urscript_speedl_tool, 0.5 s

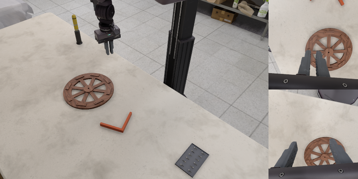R -199 621 1267, 0 100 0, 87 0 -50, 66. L -127 639 913, 1 100 0, -89 1 -46, 10. Base. Camera 1739, -1 70 71, 100 1 0

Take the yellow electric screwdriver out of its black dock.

speedl(in_tool([0.024, -0.089, 0.003, 0.00, 0.01, 0.57]), a=5) # right
rq_move(111) # right
speedl(in_tool([0.001, 0.000, 0.000, 0.00, 0.00, 0.00]), a=5) # left
rq_move(232) # left
set_base([0.000, 0.000, 0.000])
